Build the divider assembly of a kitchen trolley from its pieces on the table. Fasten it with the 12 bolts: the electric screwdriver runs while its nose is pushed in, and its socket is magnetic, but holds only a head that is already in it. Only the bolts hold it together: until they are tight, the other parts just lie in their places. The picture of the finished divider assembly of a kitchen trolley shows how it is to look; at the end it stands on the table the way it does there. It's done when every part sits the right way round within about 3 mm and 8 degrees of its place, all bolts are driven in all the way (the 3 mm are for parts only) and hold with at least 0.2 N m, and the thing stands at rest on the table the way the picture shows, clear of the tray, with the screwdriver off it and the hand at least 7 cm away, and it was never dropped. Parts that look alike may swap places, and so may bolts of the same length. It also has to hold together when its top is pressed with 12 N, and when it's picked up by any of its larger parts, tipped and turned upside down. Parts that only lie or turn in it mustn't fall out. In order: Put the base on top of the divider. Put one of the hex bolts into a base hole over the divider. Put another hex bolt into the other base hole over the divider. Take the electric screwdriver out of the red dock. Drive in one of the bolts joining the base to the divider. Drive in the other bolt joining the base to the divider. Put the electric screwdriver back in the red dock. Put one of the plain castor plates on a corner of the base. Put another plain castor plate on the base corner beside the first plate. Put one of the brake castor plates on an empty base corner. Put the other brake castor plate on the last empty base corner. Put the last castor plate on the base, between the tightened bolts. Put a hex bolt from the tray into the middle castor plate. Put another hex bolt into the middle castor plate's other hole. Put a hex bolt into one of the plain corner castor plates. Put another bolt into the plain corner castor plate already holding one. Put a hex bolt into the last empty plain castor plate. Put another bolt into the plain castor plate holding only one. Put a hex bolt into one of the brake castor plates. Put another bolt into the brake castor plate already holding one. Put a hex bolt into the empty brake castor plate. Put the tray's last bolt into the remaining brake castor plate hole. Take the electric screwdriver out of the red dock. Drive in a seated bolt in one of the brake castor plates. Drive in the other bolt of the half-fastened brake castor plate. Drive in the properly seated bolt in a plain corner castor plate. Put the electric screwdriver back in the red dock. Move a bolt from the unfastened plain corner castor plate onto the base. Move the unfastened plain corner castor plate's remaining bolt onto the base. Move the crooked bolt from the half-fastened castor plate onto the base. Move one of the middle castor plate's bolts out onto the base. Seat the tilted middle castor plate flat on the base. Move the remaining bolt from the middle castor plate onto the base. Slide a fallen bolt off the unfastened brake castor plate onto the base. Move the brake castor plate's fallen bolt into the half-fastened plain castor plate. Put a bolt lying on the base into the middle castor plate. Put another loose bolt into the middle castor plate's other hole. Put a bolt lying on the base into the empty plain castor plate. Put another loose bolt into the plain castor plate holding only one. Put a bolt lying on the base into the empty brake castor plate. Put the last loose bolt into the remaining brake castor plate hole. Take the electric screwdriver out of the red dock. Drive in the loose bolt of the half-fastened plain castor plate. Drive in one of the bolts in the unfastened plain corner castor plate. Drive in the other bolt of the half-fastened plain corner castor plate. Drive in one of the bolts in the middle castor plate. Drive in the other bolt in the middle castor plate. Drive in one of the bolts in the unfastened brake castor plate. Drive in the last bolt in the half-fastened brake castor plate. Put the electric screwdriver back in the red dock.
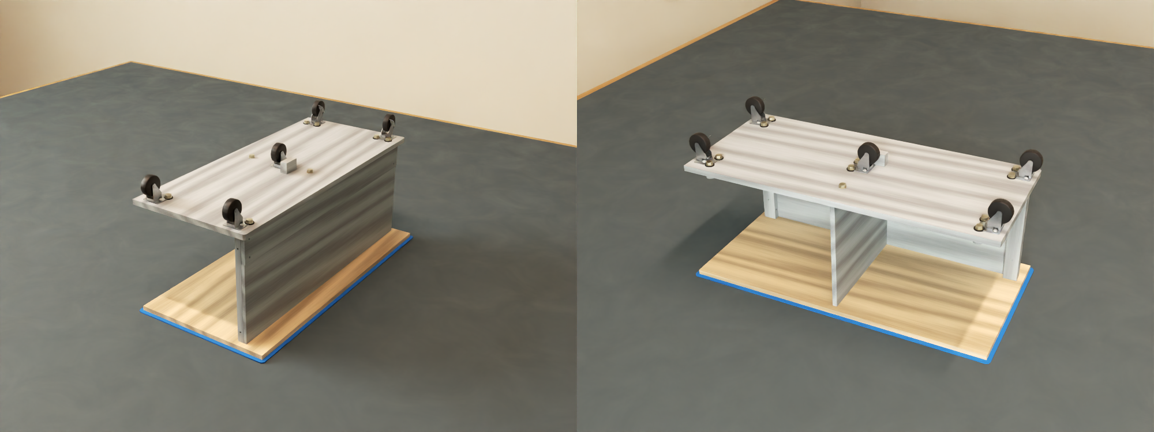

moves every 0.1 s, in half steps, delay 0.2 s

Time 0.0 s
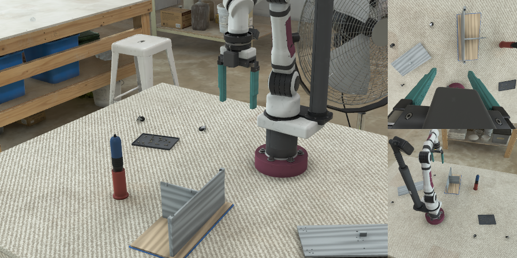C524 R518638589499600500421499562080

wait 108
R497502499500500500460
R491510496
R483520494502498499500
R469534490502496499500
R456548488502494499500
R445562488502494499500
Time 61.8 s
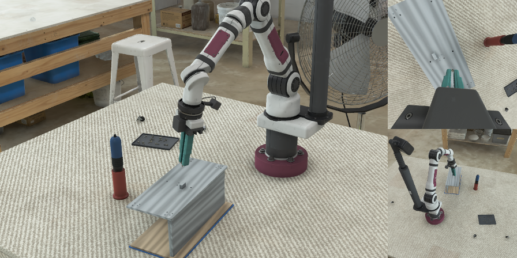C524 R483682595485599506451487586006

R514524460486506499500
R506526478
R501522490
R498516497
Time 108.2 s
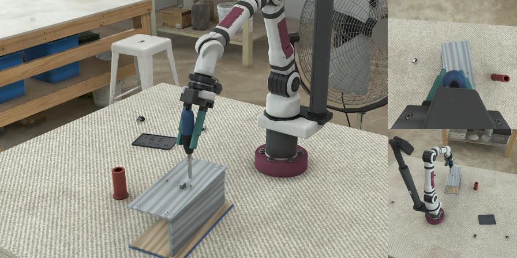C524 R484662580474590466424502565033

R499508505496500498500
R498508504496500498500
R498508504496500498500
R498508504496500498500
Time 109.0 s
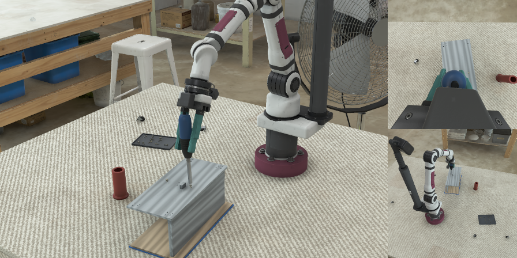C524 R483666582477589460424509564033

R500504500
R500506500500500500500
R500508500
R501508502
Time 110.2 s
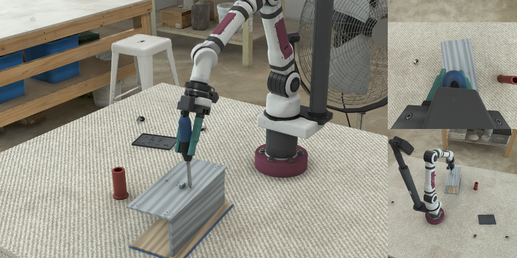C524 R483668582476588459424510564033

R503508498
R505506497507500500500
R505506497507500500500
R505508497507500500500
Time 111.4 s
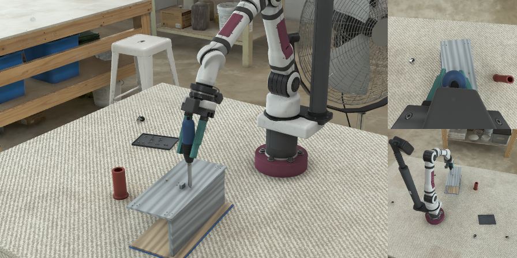C524 R484668580471590466424500565033

R503510501
hold
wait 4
R504510500
hold
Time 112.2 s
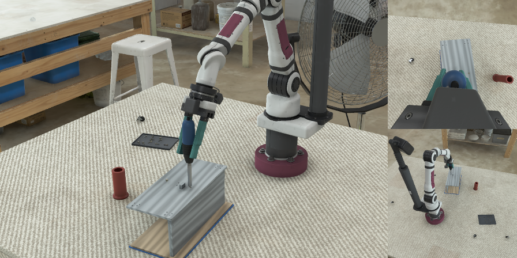C524 R484668580471590467424500565033

hold
hold
R503512501502500496500
hold
hold
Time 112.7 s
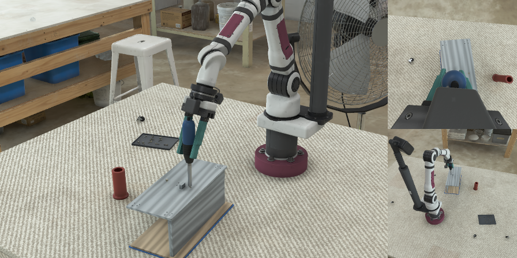C524 R484668580471590467424499565033

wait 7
R504514500
hold
R500498500500500500500
R499500503
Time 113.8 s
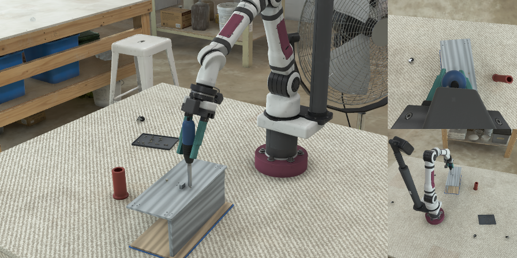C524 R484668579471590467424499565033

R499502503501500497500
hold
hold
hold
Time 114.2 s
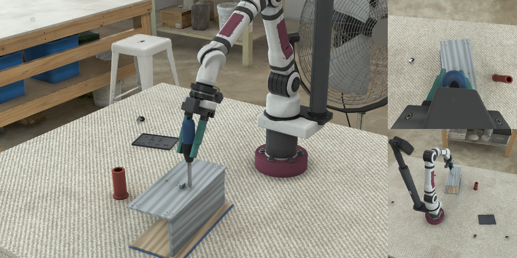C524 R484667579471590467424500565033

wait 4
R501506502
R498506501502500496500
R496504498505500493500
R495504496505500493500
R495506496505500493500
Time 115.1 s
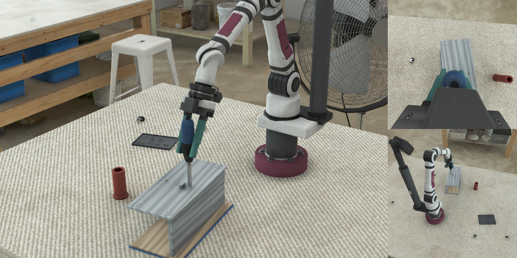C524 R484667579473591467424500565033

R493506495502500492500
R494506497501500490500
R494506497501500490500
R495506499502500492500
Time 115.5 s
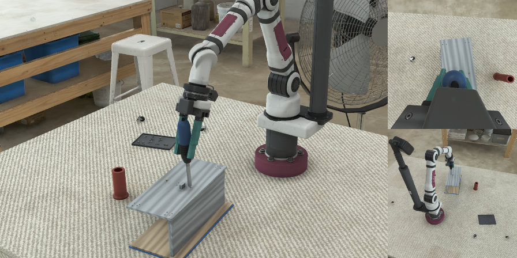C524 R482667578478593471424503565033

R495504499501500495500
hold
R499504498
R500504500
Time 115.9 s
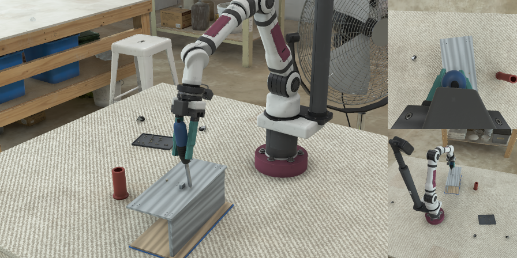C524 R481668578484595472424506565033

R500506500
hold
hold
hold
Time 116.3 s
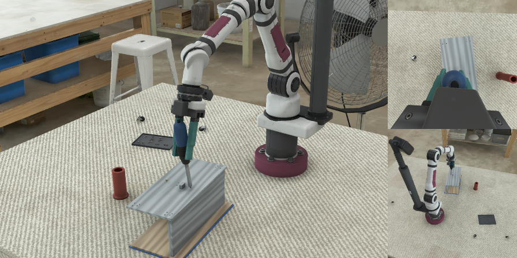C524 R481668578483595472424506565033

hold
hold
R500504500
R502504499499500503500
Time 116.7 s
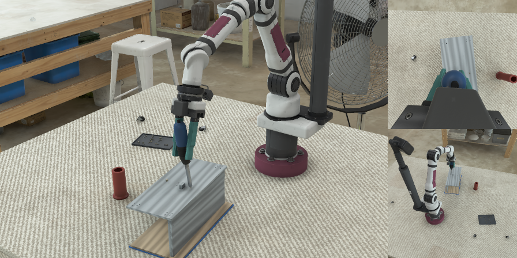C524 R481668578484595472424506565033

R503504501499502505500
R503504501497500506500
R505504501497500506500
R505504501499500505500
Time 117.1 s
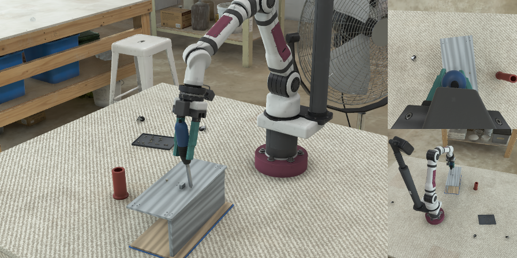C524 R482668578482594472424505565033

R505504501499500505500
R505504501499500505500
R504504500499500505500
R504504500499500505500
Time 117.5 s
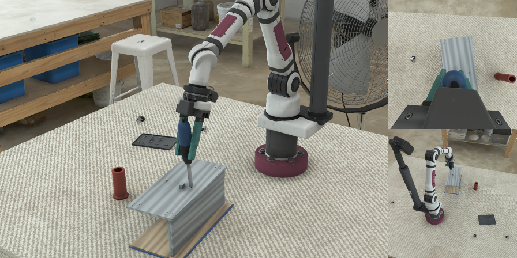C524 R483668579478593470424503565033

R504504500
R503504501498500504500
R503506501
hold
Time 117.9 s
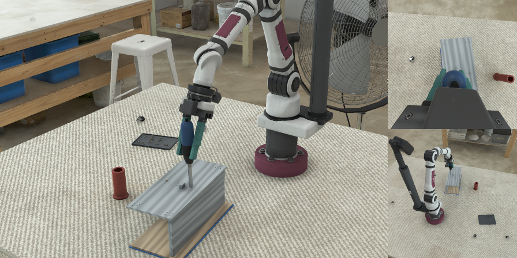C524 R484668579474592469424500564033

hold
hold
hold
R502506499498500501500
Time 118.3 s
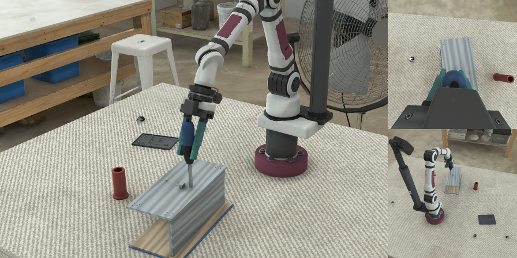C524 R484668579474591469424500564033

hold
hold
R500504500500500500500
hold
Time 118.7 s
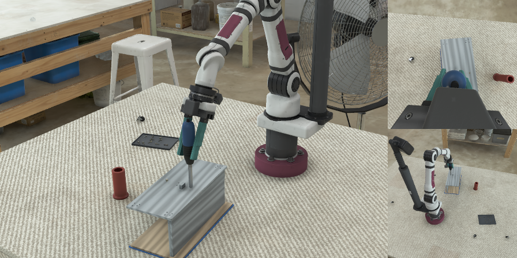C524 R484669579473591468424500564033

hold
hold
R500506500
hold
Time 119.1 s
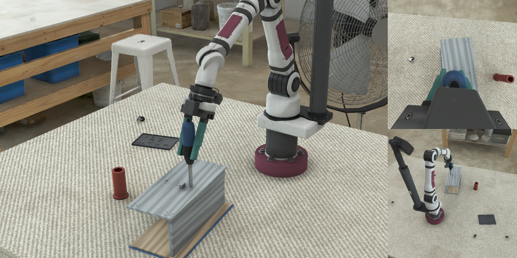C524 R484669579473591468424500564033

hold
R502504499
hold
hold
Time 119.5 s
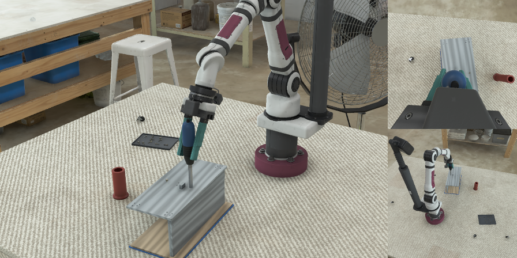C524 R484669579473591468424500564033

hold
hold
R500506500498502501500
hold
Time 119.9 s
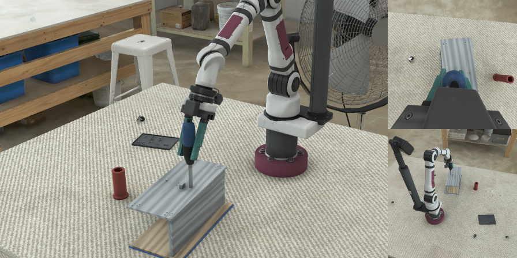C524 R484669579473591469423499564033

hold
hold
R502506499
hold
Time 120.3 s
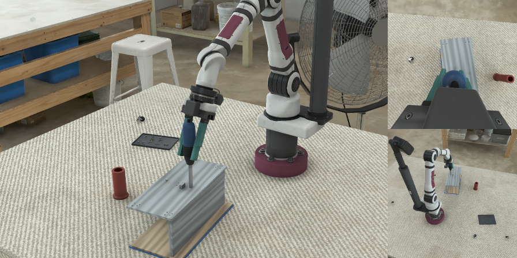C524 R485669579472591468424499565033

hold
hold
hold
hold
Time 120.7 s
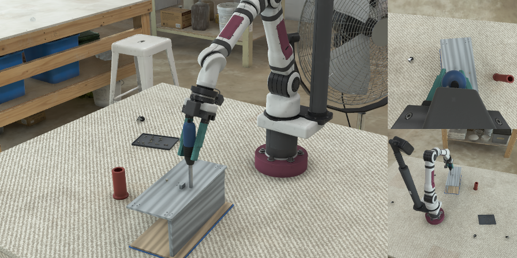C524 R485669579472591468424499565033

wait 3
R500508500
hold
R500506500500500500500
hold
hold
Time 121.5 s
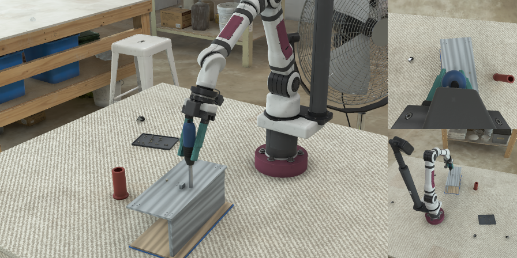C524 R485669579472591468424499565033

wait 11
R500504500
R500500500
R501496497
R499488498
R497478499
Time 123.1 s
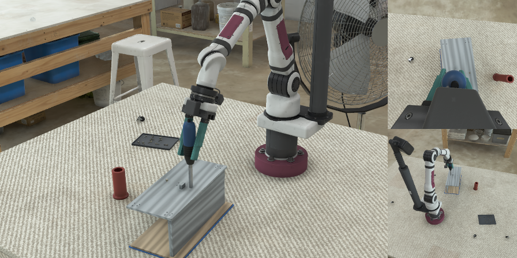C524 R485669579472591468424499565033

R494466501498502501500
R484468509498504501500
R472472519500508500500
R458482527500512500500
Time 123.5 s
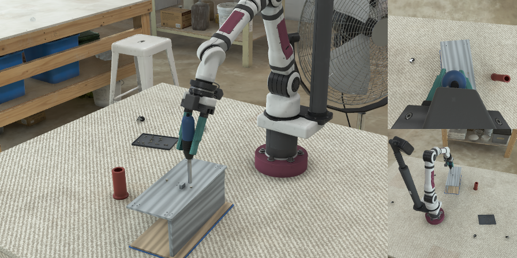C524 R484664579471590468424499565033

R449492532500514500500
R449496532500514500500
R454498529500514500500
R466498522501510502500
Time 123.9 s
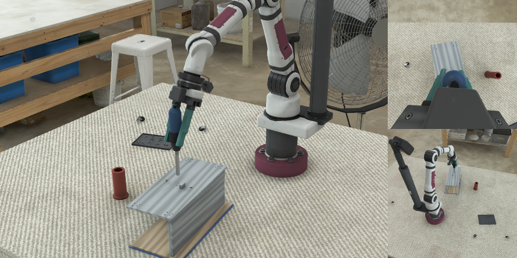C524 R474661585470591471430500571033

R480498514501506502500
hold
R498498501
hold
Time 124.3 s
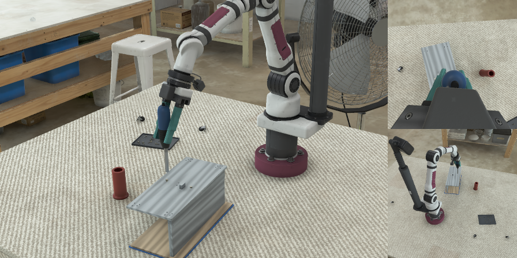C524 R468661589468591473435499576033

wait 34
R500500500
R500504500
R500508500
R499508498
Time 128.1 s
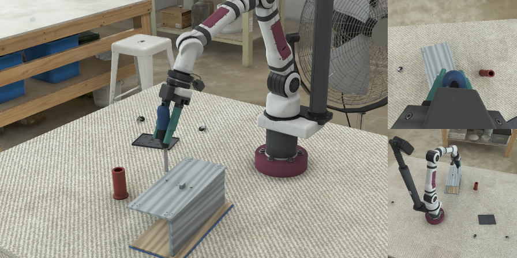C524 R468661589468591473435499576033

R499508498
R500508500
R500510500
R500510500
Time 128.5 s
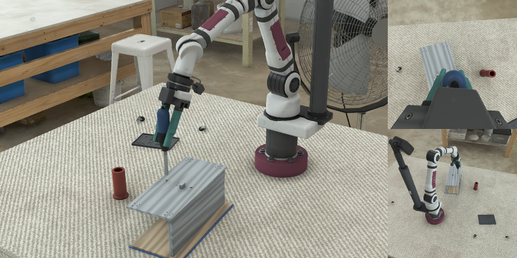C524 R468663589468591473435499576033

R500510500
R501508502
R501508502
R500506500
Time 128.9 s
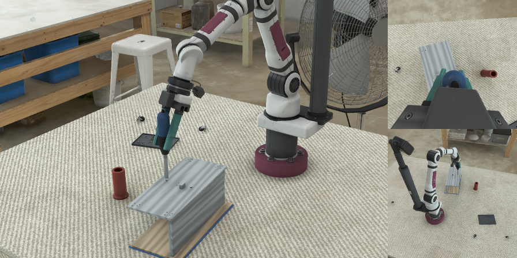C524 R468666589468591473435499576033

R500504500
R500504500
R500504500
R500504500
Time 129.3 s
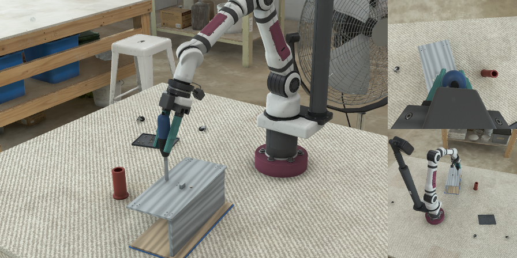C524 R468667589468591473435499576033

hold
R500504500
hold
R500504500
R500506500
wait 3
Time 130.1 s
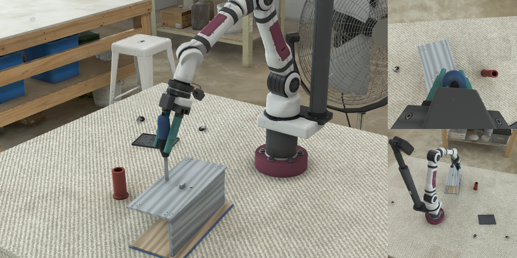C524 R468668589468591473435499576033

R499506498
hold
R500508500
hold
hold
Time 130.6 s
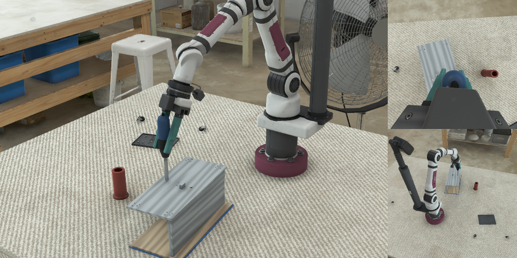C524 R468668589468591473435499576033

R499506498
hold
hold
R500506500
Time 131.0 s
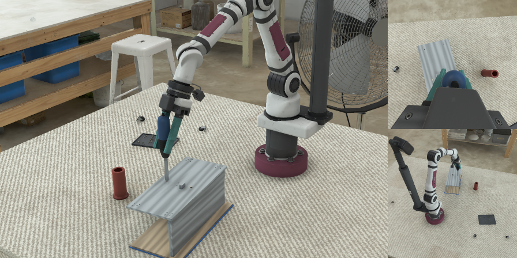C524 R468668589468591473435499576033

hold
hold
R500508500
hold
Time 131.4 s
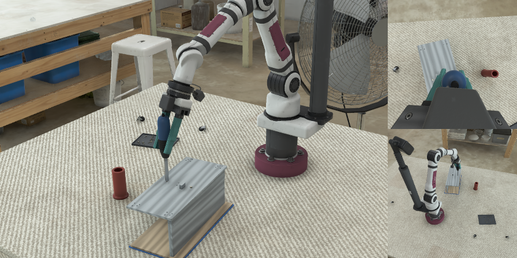C524 R468668589468591473435499576033

hold
hold
hold
hold
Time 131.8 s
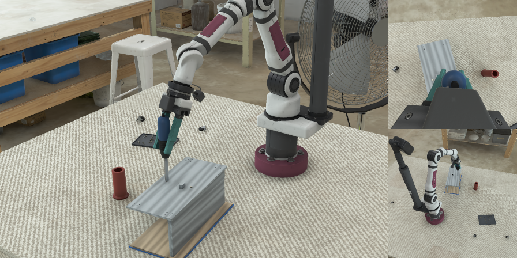C524 R468669589468591473435499576033

hold
hold
hold
R500508500
